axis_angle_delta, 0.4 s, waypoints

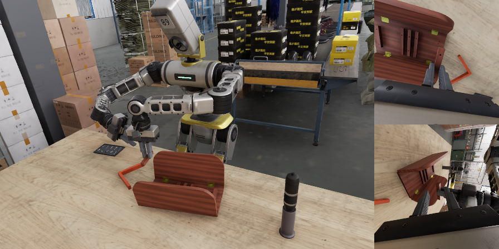R 446 -57 971, -2 91 -42, -27 40 88, 36. L 491 46 946, 0 0 -100, 28 -96 0, 12. Base. Camera 1087 664 1462, -74 -52 -43, -53 84 -10

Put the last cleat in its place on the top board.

left position: 0.1 0.0 0.0; rotation: 0.00 0.00 -1.00 14.5; gripper: 0.0
base: 0.0 0.0 0.0
